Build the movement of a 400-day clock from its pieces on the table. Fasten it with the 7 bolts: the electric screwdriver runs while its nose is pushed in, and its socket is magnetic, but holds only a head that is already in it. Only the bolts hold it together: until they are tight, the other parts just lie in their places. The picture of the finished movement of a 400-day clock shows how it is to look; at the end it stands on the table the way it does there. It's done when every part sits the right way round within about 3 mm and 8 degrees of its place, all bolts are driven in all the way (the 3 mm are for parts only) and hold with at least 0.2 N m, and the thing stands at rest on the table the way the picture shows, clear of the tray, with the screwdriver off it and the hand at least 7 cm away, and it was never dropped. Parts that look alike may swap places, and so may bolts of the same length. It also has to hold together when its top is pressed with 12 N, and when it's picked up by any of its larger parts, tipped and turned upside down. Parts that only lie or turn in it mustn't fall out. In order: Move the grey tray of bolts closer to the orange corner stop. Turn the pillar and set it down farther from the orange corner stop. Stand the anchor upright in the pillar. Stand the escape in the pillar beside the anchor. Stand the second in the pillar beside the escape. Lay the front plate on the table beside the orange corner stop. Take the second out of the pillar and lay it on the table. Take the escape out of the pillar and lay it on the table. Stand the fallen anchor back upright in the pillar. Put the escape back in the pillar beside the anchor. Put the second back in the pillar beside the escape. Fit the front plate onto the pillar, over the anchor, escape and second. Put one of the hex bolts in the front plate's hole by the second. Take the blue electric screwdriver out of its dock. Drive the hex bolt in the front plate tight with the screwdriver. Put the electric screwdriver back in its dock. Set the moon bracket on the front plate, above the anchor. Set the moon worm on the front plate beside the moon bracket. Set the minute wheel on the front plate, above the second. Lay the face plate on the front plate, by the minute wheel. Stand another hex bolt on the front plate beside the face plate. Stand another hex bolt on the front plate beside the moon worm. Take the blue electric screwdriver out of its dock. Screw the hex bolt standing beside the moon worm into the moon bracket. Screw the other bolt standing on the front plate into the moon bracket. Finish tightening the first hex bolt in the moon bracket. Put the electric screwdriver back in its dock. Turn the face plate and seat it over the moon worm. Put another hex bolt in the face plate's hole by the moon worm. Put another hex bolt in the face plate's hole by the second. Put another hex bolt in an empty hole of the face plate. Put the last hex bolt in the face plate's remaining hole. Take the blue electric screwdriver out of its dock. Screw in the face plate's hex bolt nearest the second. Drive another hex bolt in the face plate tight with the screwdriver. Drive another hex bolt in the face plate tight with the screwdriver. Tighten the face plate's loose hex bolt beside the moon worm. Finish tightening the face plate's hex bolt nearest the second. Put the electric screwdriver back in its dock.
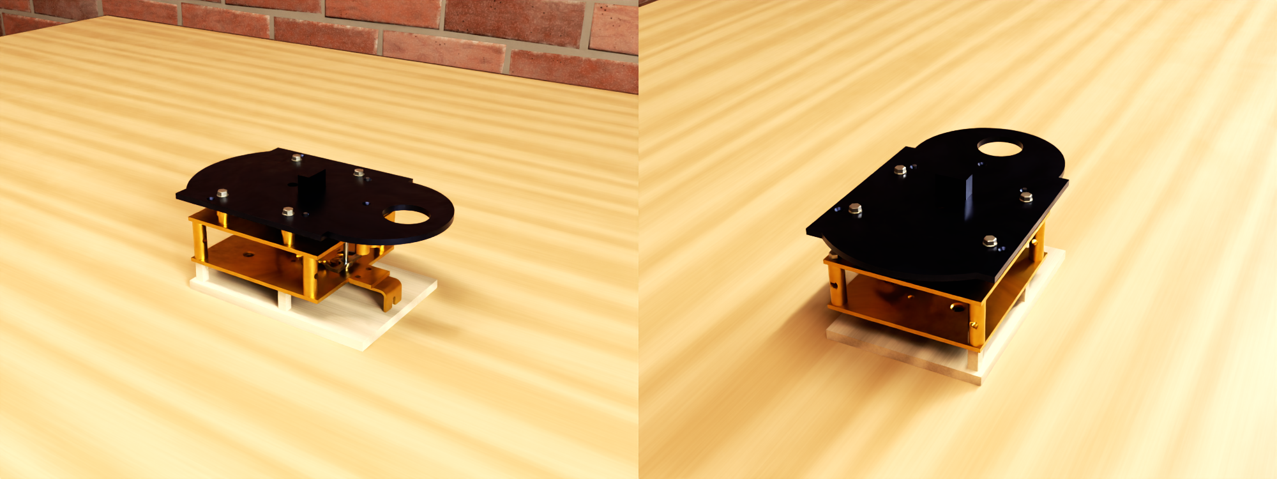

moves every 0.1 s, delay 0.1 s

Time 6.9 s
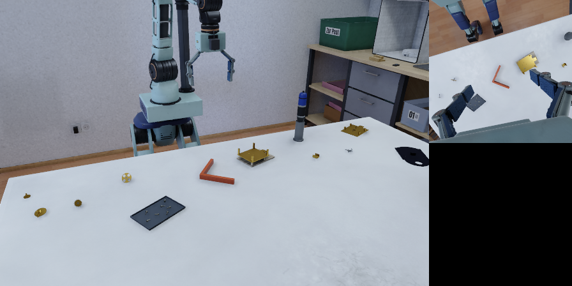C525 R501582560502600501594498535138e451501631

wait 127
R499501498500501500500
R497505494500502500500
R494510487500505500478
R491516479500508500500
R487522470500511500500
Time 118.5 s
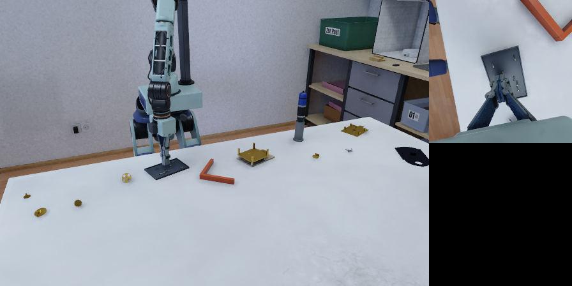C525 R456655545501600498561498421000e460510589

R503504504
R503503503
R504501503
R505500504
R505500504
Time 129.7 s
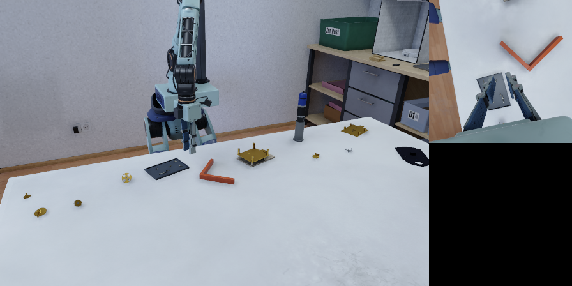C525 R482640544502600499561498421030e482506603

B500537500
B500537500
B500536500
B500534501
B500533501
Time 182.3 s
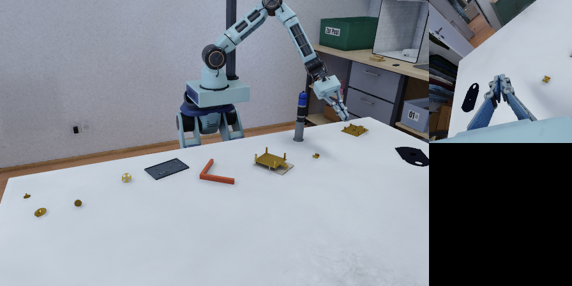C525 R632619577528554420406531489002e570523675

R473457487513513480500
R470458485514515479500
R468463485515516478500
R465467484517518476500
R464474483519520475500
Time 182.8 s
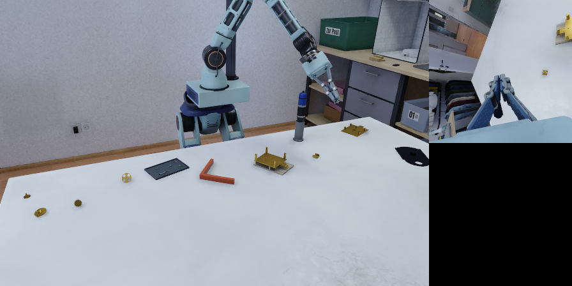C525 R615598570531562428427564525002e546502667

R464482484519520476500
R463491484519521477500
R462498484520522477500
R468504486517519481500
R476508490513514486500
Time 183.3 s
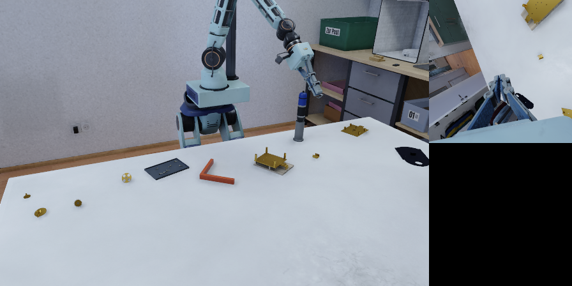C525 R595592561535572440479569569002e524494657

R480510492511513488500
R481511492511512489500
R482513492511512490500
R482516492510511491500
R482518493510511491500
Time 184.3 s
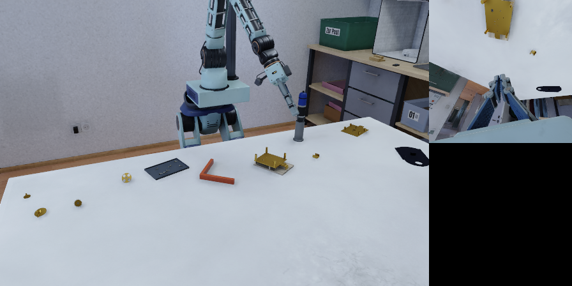C525 R576610553540578453538533587002e511495638

R477541489513515489500
R478546490512515490500
R480547492511513491500
R484547494509511493500
R487543495507508495500
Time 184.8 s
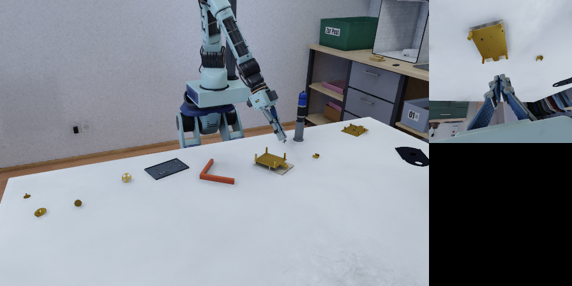C525 R566631548543581460561507579002e498506615

R492535497504505497500
R495527498502503499500
R498517500501502500500e496513487
R499510501
R499504500
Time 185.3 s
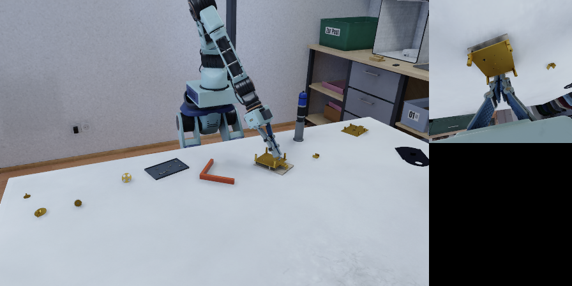C525 R562648546544581462569497573002e492519600

hold
hold
R500500501
hold
hold
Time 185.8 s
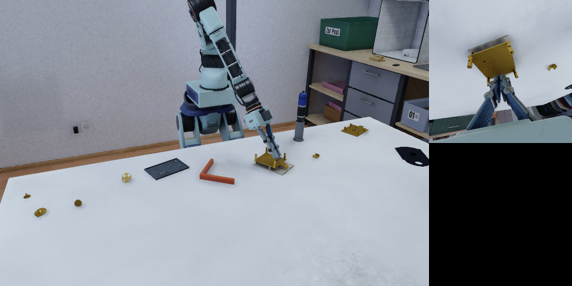C525 R561649547544581462569498573002e492520600

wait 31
R501501500
hold
R502501500
R501501500
R501501500
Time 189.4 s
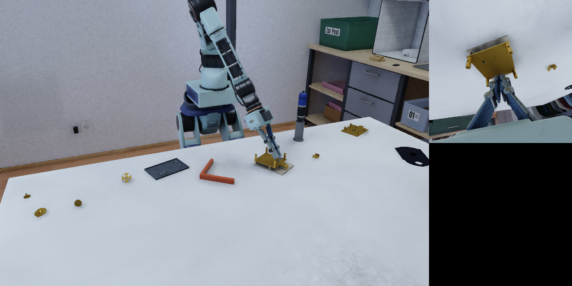C525 R562649547544581462568497573002e492520599

hold
hold
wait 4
R500500500501500501500
hold
hold
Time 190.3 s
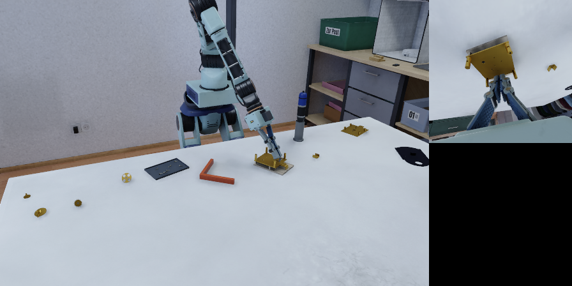C525 R562650547543582462568497573002e493520599

hold
hold
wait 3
R500500501499499499500
R500500501498499499500
hold
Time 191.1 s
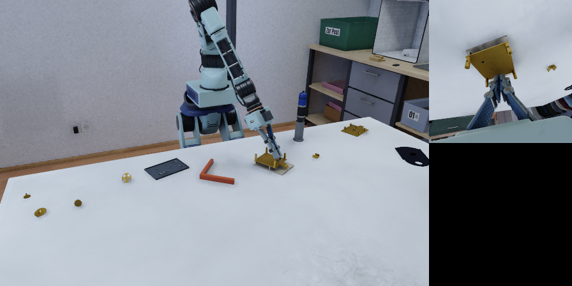C525 R562650547543582462568498573002e493520599

hold
hold
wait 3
R500500500500501500500
hold
hold
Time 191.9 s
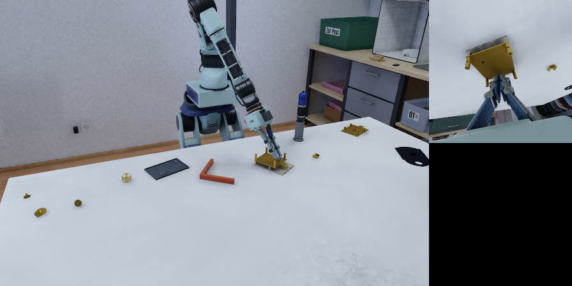C525 R562650547544581461568498573002e492520599

R499500500
hold
hold
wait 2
R500502500
R500504500
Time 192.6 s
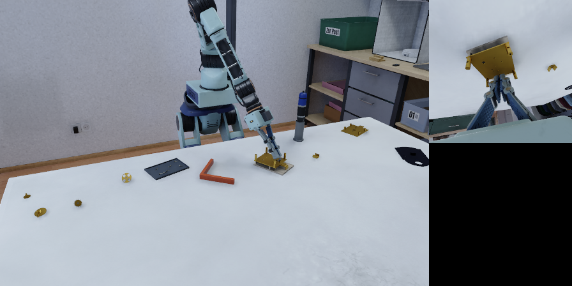C525 R562650547544581461569498573002e492520599

Re502503502
hold
hold
hold
hold
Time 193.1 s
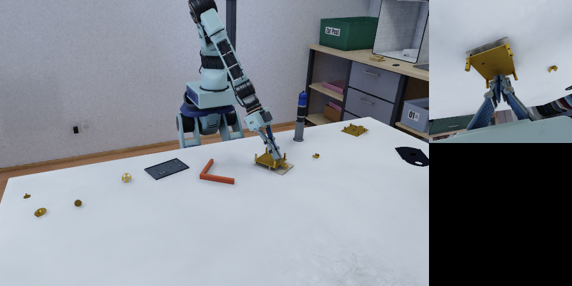C525 R562651547544581461568498573002e492521599

hold
R500501500
R500503500
R500504500
R500503500
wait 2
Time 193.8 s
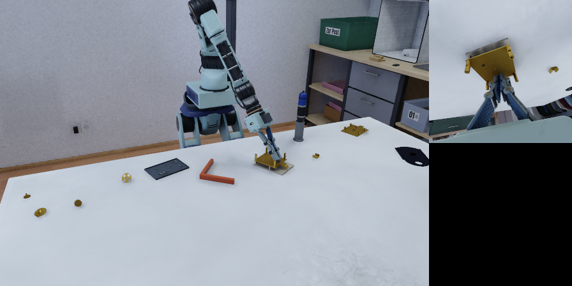C525 R562652547544581461569498573002e492522599

hold
hold
hold
hold
R500501500
hold
R500501500
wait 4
R500501500500500500514
hold
R500501500501500500505
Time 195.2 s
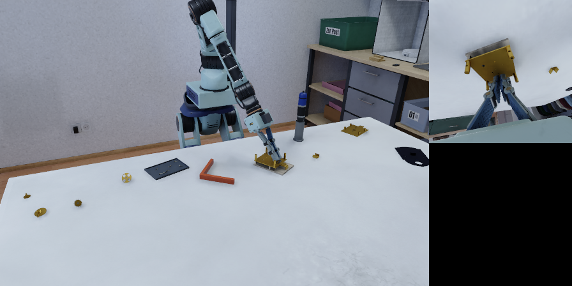C525 R562652547544581461569498573011e492522598

hold
R501501500500500500495
hold
R500500500
hold
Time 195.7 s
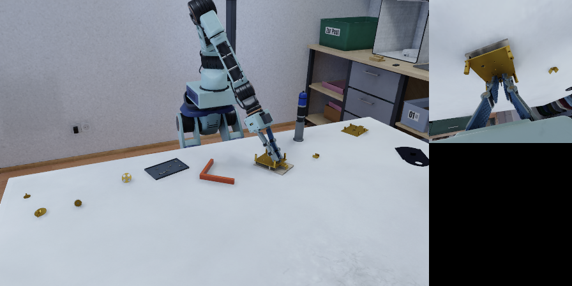C525 R562652547544581461568498573013e492522598

hold
R500499499
R500497499
R500493500
R500489501
R500485500
R500483500
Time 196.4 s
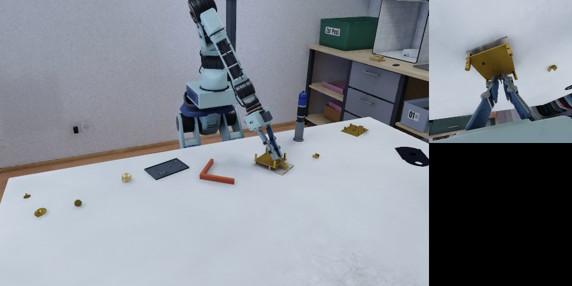C525 R562649547544581461569498573013e492520600

R501484500
R501489500
R501494500
hold
R500499500
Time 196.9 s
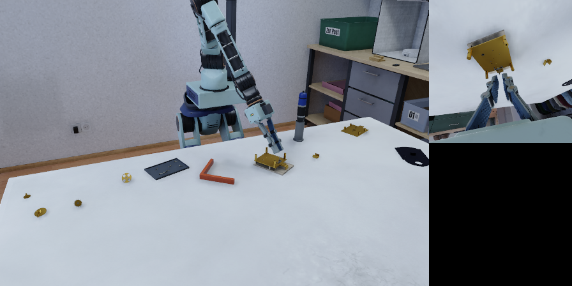C525 R562643547544581461569498573013e493515605

hold
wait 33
R501500500
R505498500499497500500
R511496500497492501523
R521494501496486501500
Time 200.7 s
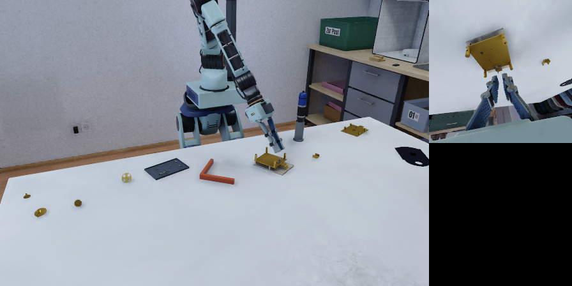C525 R564642547545581462566499575013e493515605

R531491502494480501500
R538489504492475501500
R541489508492472501500
R539489511492471502500
R535490514491470503500
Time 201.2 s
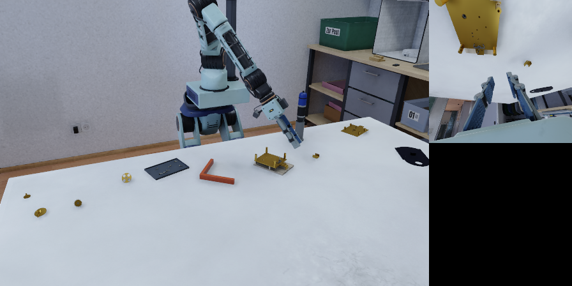C525 R581637549557578474528511595036e492519601

R532493517492470503500
R529495519492470504500
R524497520492470505500
R519498520493470506500
R514499519493470507500e511509493
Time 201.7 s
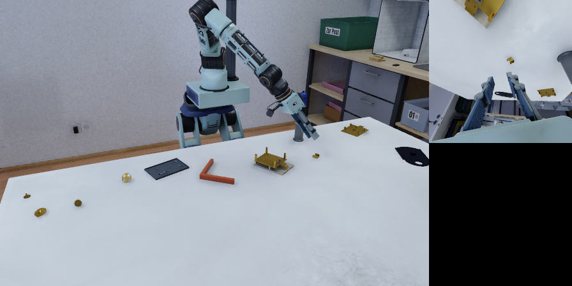C525 R596634559559581496471526592036e494525596

R509501518492471508500
R504502516492471510500
R499502512492471511500
R495502507491471513500
R491501502491472515500
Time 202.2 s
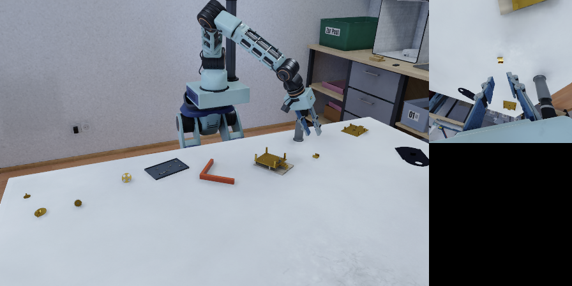C525 R599634566540591512422527557036e502529593

R488500496490472516500
R485498490489473517500
R485496486489476517500
R488495485490481515500
R491496488493487510500
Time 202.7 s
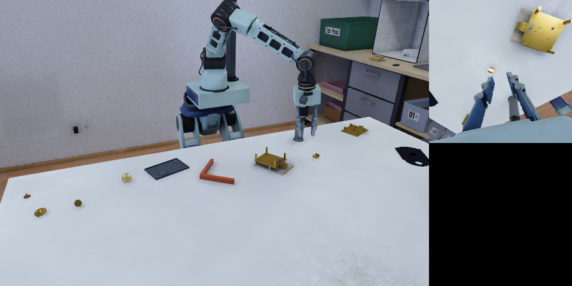C525 R593633562510599507401509512036e515529594

R494496492496492507500
hold
R500500499499499501500
hold
hold
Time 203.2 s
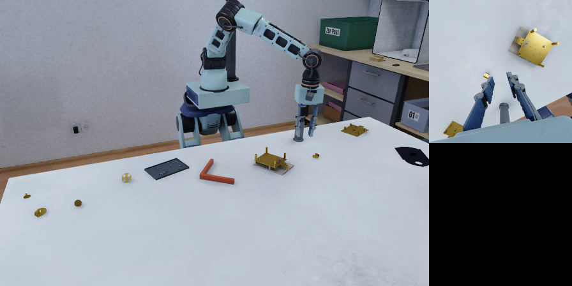C525 R591631558498600500400498498036e519528595

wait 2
B500498500
B500496500
B500495500
B500493500
B500491500
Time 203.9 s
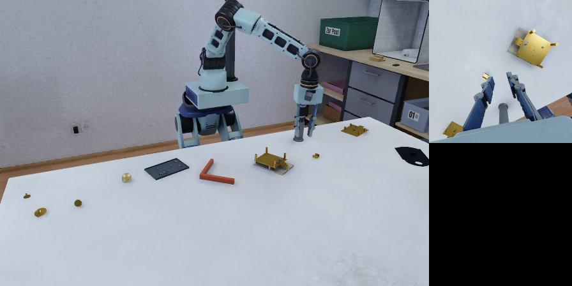C525 R589631558498600500400498498036e518528595

B500490500
B500488500
B500487500
B500485500
B500483500
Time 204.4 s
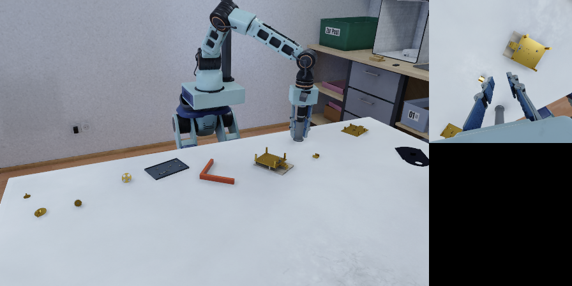C525 R584631556498600500400498498036e513528593

B500481500
B500480500
B500479500
B500478500
B500476500
